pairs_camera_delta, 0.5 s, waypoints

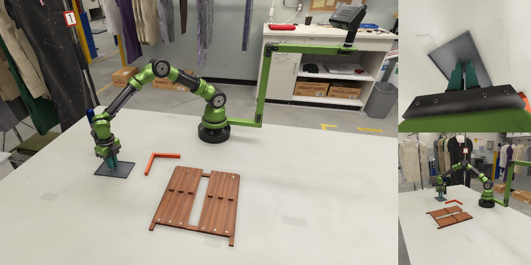R -378 142 1003, -1 82 57, 45 -50 74, 11. Camera 691, -2 -83 -56

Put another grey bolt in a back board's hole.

position x=+2 y=+3 z=+1 rotation rx=-0.1 ry=-0.4 rz=-0.1 grip=-11
